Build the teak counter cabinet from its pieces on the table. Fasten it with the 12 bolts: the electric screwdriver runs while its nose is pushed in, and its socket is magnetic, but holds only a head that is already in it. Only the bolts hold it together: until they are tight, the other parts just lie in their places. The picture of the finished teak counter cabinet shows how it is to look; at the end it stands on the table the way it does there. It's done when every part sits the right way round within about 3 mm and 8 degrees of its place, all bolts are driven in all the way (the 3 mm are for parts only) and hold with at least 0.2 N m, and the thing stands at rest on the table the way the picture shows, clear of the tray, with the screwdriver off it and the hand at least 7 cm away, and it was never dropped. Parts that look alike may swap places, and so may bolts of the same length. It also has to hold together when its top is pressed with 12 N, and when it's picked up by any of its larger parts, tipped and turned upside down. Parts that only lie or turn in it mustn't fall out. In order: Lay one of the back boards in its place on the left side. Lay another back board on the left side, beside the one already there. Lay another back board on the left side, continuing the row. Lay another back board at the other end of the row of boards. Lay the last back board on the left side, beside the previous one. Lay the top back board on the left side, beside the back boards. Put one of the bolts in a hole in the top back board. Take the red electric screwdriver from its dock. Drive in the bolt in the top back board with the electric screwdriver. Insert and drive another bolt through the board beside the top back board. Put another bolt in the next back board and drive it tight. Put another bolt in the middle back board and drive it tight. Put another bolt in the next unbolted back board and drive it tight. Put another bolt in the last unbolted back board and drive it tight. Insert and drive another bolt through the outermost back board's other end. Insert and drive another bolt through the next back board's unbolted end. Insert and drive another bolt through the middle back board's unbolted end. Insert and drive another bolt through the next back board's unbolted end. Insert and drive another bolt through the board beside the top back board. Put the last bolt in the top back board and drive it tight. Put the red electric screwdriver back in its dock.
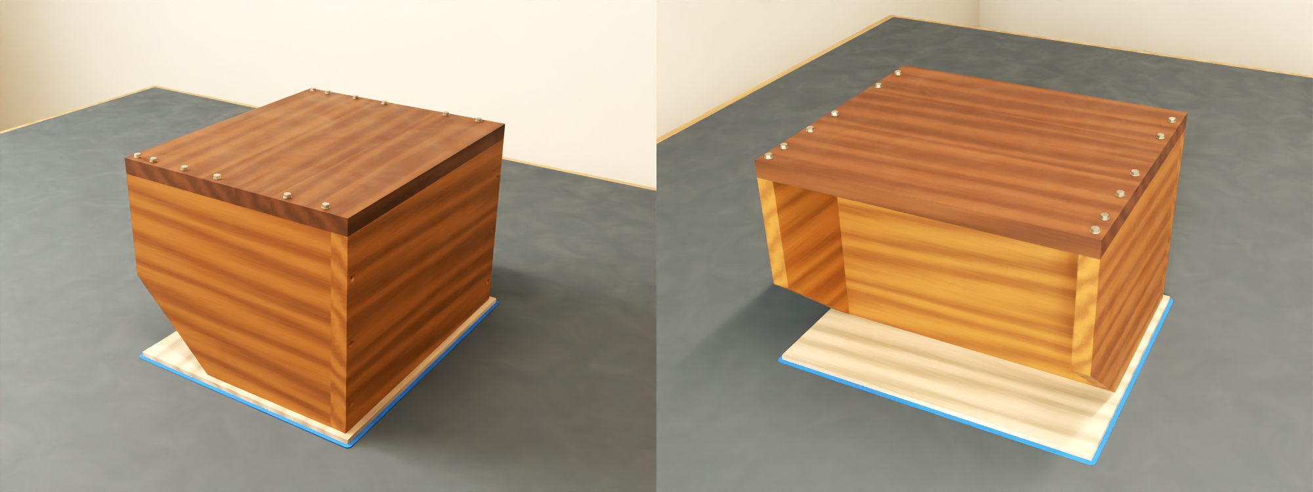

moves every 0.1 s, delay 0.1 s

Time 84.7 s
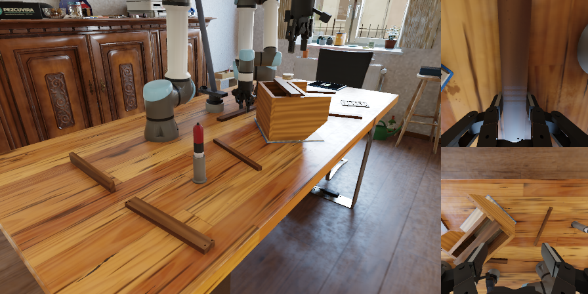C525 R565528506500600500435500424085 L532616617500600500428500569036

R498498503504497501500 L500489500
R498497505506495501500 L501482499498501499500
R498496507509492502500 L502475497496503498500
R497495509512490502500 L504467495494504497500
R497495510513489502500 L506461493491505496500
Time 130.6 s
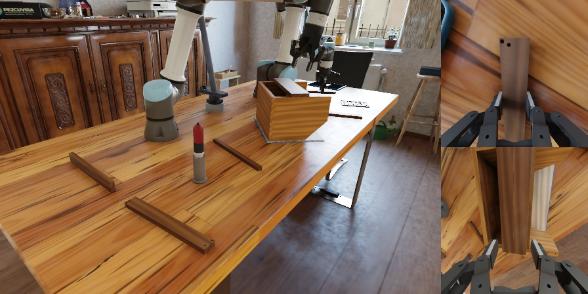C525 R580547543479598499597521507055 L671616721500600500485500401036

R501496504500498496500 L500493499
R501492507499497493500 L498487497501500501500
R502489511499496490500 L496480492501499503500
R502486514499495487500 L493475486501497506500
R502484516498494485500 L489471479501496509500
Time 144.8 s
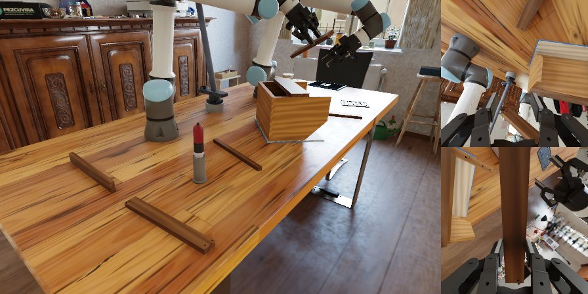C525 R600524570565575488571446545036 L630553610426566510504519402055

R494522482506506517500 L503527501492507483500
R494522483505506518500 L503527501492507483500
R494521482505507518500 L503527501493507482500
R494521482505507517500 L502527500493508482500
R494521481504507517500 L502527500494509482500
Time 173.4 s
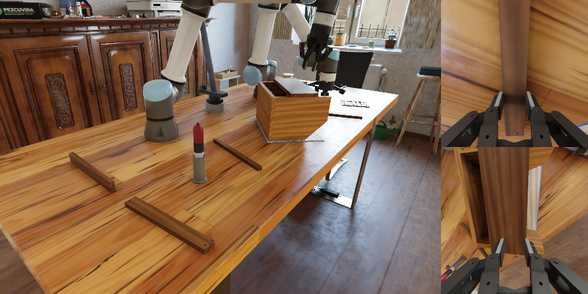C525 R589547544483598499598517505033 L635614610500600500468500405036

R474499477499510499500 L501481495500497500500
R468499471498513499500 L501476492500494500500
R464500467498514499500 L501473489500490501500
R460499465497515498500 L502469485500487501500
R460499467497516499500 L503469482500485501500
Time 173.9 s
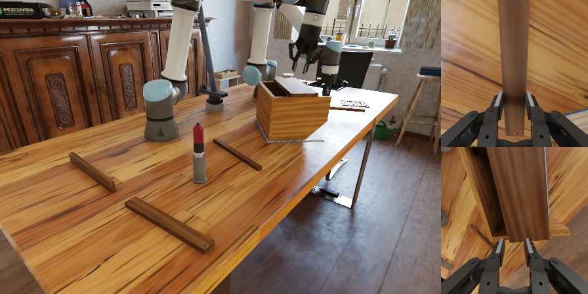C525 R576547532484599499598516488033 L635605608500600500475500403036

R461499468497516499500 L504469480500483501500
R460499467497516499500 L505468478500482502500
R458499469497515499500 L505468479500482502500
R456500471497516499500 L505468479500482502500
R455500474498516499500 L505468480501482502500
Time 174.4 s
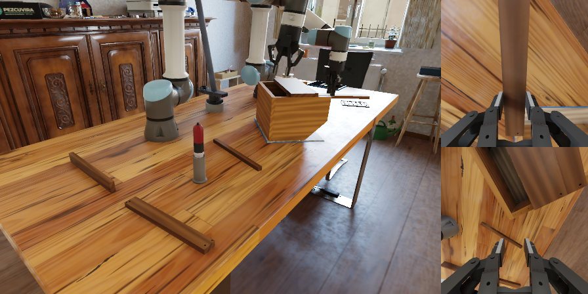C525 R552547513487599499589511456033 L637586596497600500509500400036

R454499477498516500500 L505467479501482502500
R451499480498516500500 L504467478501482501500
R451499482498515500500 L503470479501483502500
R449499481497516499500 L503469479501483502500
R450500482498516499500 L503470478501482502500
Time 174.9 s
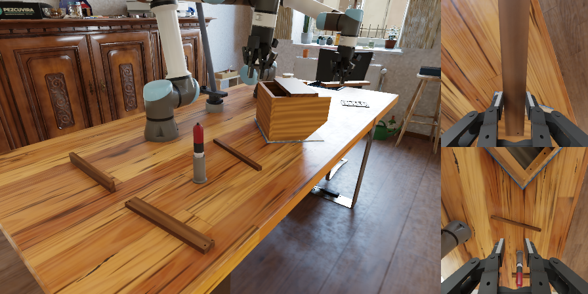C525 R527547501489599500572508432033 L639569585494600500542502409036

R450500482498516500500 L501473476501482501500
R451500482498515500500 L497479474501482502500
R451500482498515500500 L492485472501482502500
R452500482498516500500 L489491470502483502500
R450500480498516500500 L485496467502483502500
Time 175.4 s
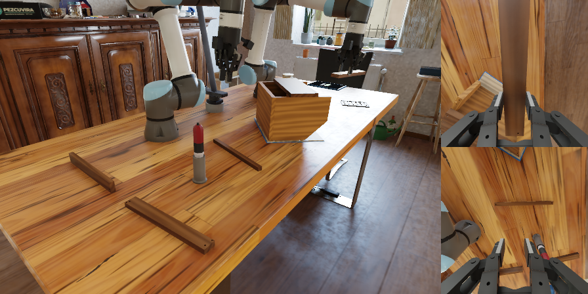C525 R500548491492600500550504413033 L638556572491600499569506428036

R450500481499516500500 L483500466501482502500
R450501482499516500500 L481500467501482501500
R451504485499515500500 L480499470502483501500
R451509488499516500500 L476498474502483502500
R453514490499516500500 L473499480502483502500
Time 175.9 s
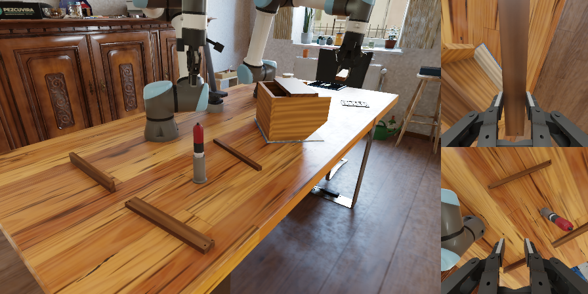C525 R473549482494600500521501402033 L629555554488599499589510456036

R452520492499516500500 L468499485502482502500
R453523493499516500500 L465501490502482502500
R453524494499516500500 L463502493502483502500
R454524494499515500500 L466503494502484501500
R454525495499516500500 L471505494502486501500
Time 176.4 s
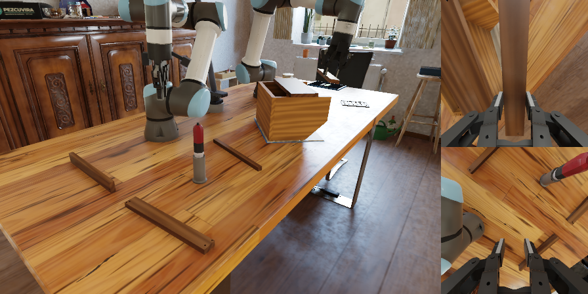C525 R450559478496600500494500400033 L613555547485599499598514485036

R454525496499516500500 L477507496501490501500
R454526496499516500500 L484508497501493501500
R454526496500515500500 L490508498501496501500
R454526495500516500500 L495508499
R454525495499516500500 L498505500
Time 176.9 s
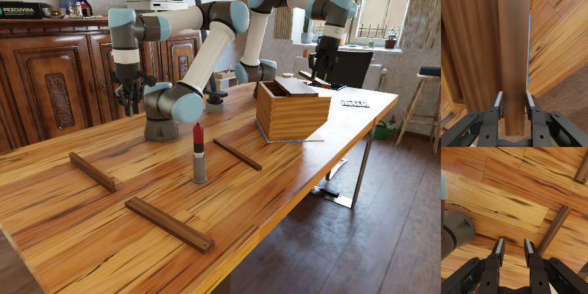C525 R426573476498600500465500406033 L600558544484599498599516505036

R454527495499516500500 L500502500
R457524496499514500500
R464521497500512500500
R470516497500510501500
R479511497500507501500
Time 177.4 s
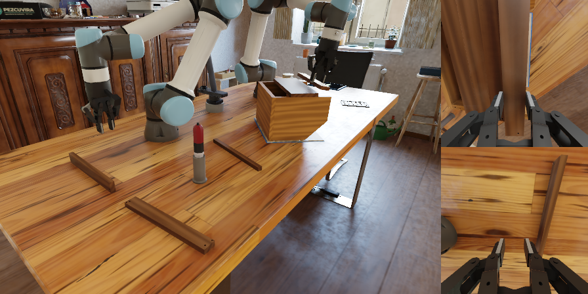C525 R400587474501600501438501421033 L600560544484599498598517506036

R486507498499505501500 L500500500
R493503498
hold
hold
R500500500
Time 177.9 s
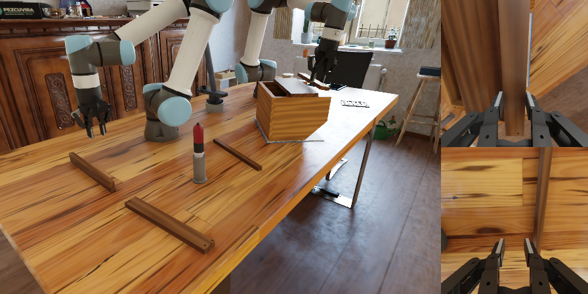C525 R394591473500600500432500426033 L600560544484599498598516506036

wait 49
L500501500
L500503500500499500500
L500504500
L500505500
L500506501
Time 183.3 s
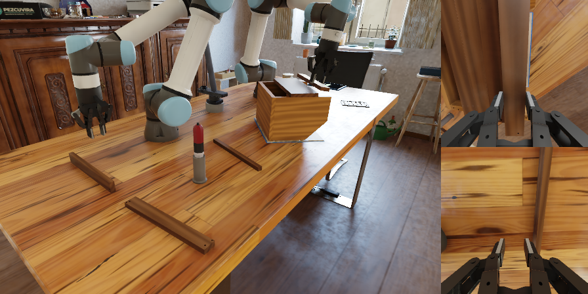C525 R394591473500600500433500426033 L600562544484599498598516507036

L500506501501500499500
L500505500
L499505500
L499505500
L498504500
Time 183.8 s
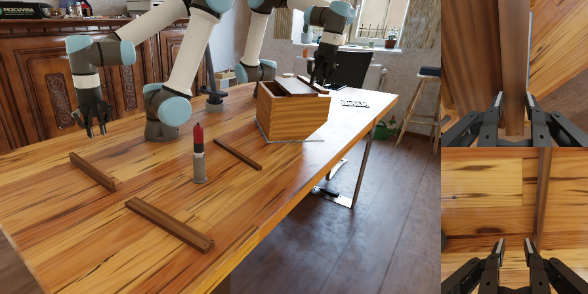C525 R394591473500600500432500426033 L600564545485599499599515507036

L499503500
L500503500
hold
L500500500
hold
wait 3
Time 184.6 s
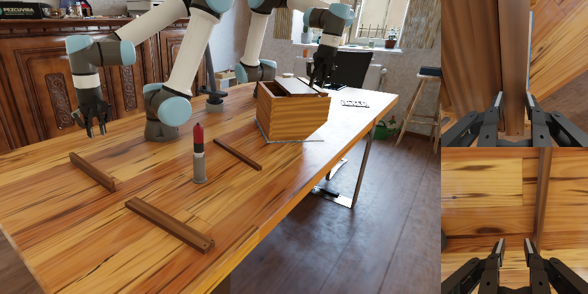C525 R394591473500600500433500426033 L599566545485599499599515507036

hold
hold
hold
hold
hold
hold
hold
L499500500
hold
L499500500
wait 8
L500500500500500500514
L500500500500500500510
hold
hold
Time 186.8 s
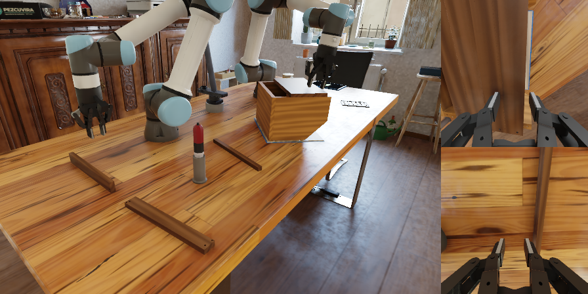C525 R394591473500600500433500426033 L599566545484599499599516506045

L500499500
L500497500
L500492500500500500509
L500485500
L500476500
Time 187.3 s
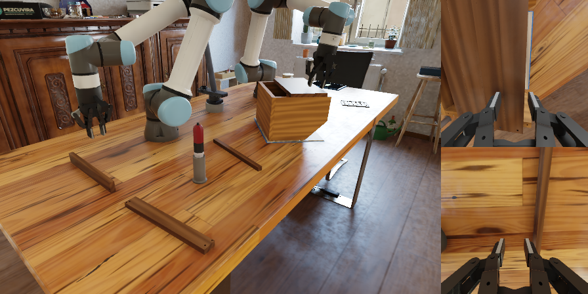C525 R394591473500600500433500426033 L599565545485599499599515506046

L501469499
L500468499
L500473499
L500482500
L500491500
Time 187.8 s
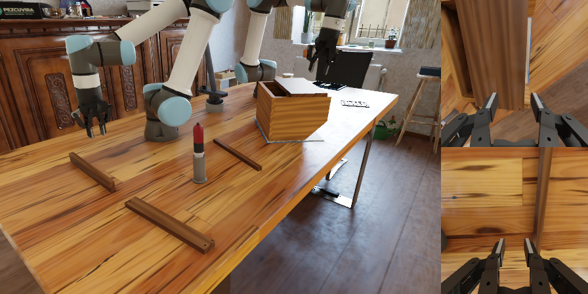C525 R394591473500600500432500426033 L599551544485599498599515506055

hold
hold
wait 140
R500500500500500500503
R498503497500500500503
R495506494500500500503
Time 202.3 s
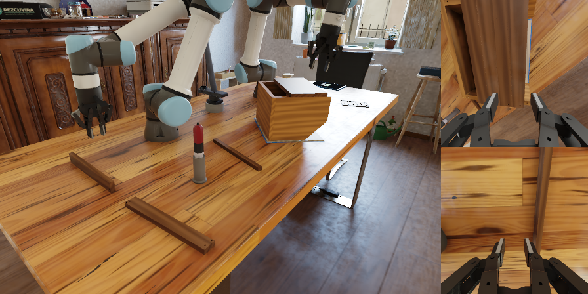C525 R394591473500600500433500426033 L599548544485599499599516506055

R491511490500500500503
R488514486500500500503
R486517482500500500503
R485520480500500500503
R486521482499500500496
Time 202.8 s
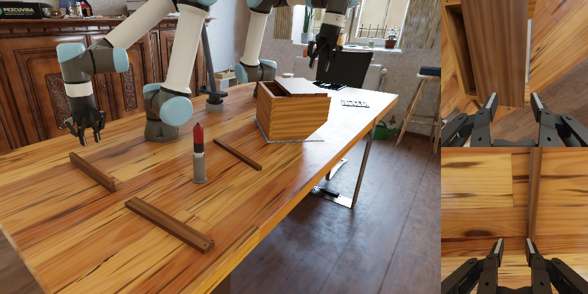C525 R389597467500600501433501426036 L599548544484599499599516506055

R489520486499500501500
R492519490
R495517494
R497515498
R499512500
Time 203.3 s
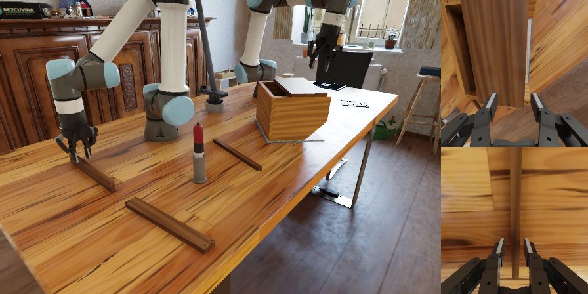C525 R383607460500600501432501426032 L599548544484599499599516506055

R500509501
R500506500
R500503500
hold
hold
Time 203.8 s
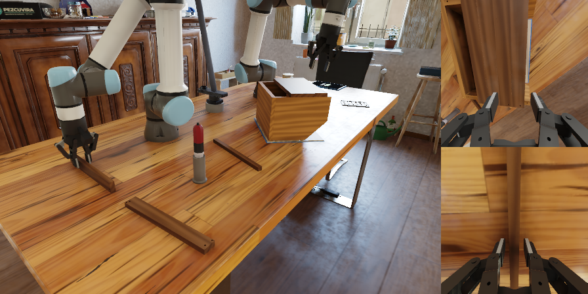C525 R383612460500600500432500426032 L599548544484599499599516506055

R500500500500500500468
hold
hold
hold
hold
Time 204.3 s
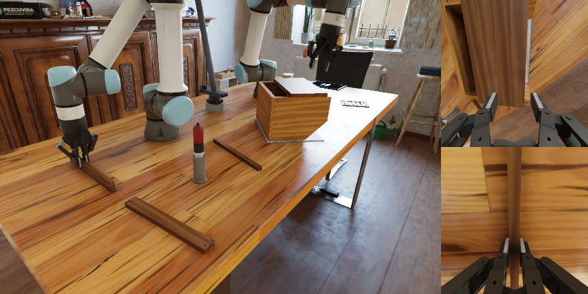C525 R383611460500600500433500426015 L599548544485599499599516506055

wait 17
R500498500 L500500500500501500500
R500495500 L499499500499503500500
R502489500500499500500 L499498500499507501500
R506483500500498499500 L498497500499510501500
R512477501499496498500 L498497499499514502500
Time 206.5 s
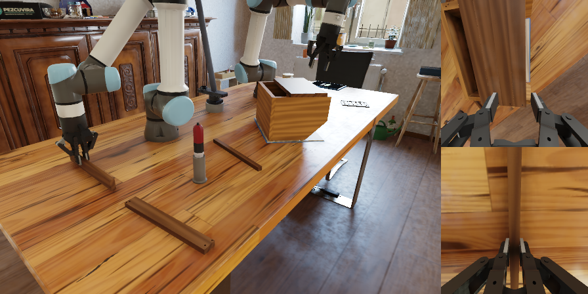C525 R383609460500600500433500426015 L599547544484599499599516501055

R519474501499493496500 L497495499498517502500
R526471501500491494500 L498495499498517502500
R533468500500488493500 L498494499498518502500
R538467500499487493500 L498495499498519503500
R541467501499486492500 L497495498497519503500
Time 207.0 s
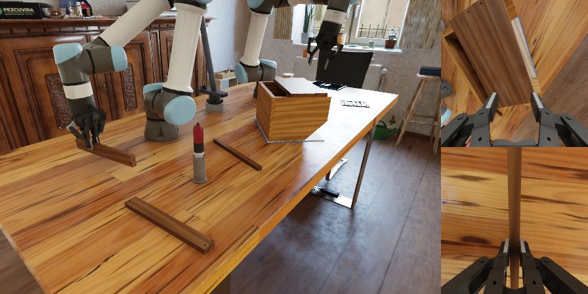C525 R397593460508600499446503416015 L597544544481598501593519468055

R540468501499486491500 L497496498497518503500
R540468500499486491500 L497495498497518503500
R540468500498485491500 L497495498497518503500
R540468500498486491500 L497495498497518503500
R540468500498486491500 L497494498497518503500
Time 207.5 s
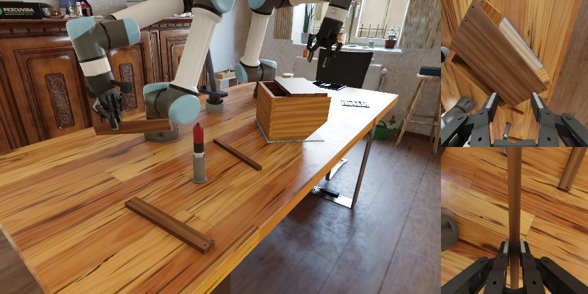C525 R419576461521598499471506404015 L596542543476597503575521437055

R541467501497486491500 L497495498497518503500
R542467501496486491500 L497495497497518503500
R542467501496486491500 L498496498497518503500
R542468501496486491500 L498495498496518504500
R543470501496486491500 L497495499496518504500
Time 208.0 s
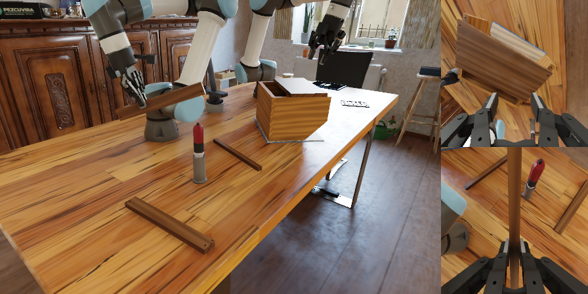C525 R441559461534594500497501400015 L594539542473596506547519414055

R544474503495487491500 L497495498496518504500
R545478505495487491500 L496495498496518504500
R546484508494487491500 L497496498496517504500
R546489511494487491500 L497496499495517504500
R548494513493487491500 L498496498495518504500
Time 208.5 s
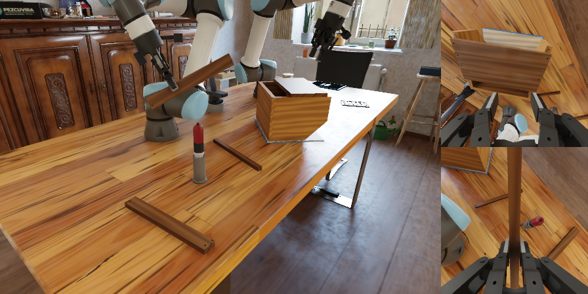C525 R465547464546589501521490403015 L592536541469595509515514402055

R552499514492487491500 L498495498495518504500
R552501515492488492500 L498495498496518504500
R550501515492488491500 L497494499495518504500
R549501515492489491500 L497495498495517504500
R549500514491489491500 L497495498495517505500
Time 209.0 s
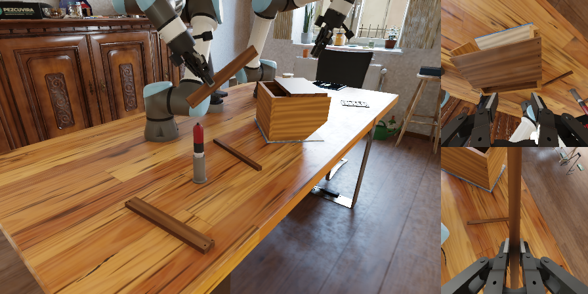C525 R492547472558582502541473413015 L591534540465593511480504402055

R550498513491489491500 L497496498495517505500
R550498513491489491500 L497495498495517504500
R551498515490489491500 L497494498494518505500
R551499516490490491500 L497495498494518505500
R550499519490490491500 L498495498494517505500
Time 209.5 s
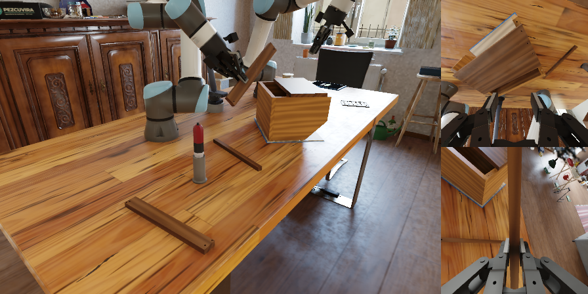C525 R519546480568573502553453429015 L589531539462591514449492414055

R548499522489490491500 L497495498494516505500
R546500527489490491500 L497495498494517505500
R544501530489491490500 L497496498494517505500
R542501532489491490500 L497496498494517506500
R542500534489491490500 L496495499494517506500
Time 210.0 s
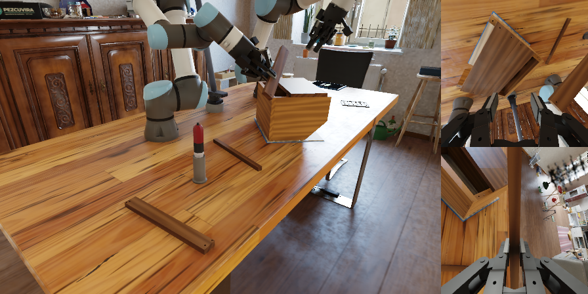C525 R543546493577564502556434450015 L588528538458589516427477436055

R541500534489491491500 L497496498493517505500
R540500533489492491500 L497496498493517505500
R535500529490493492500 L497495498493516506500
R529499525492493493500 L497495498493516506500
R521499518494495494500 L498495498493516506500
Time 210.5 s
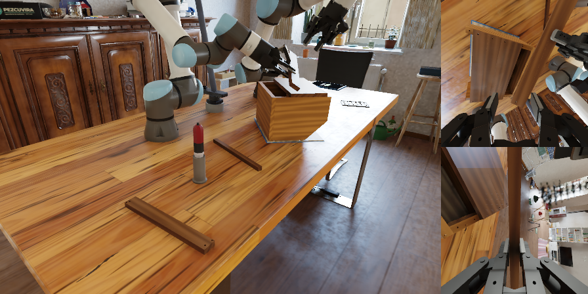C525 R563546510584553501552419472015 L586526537455587518414463466055

R514499512496497496500 L498496499494516506500
R508499507498498497500 L498496499494514505500
L498497499495512504500
L498498499496509503500
L499498499497506503500
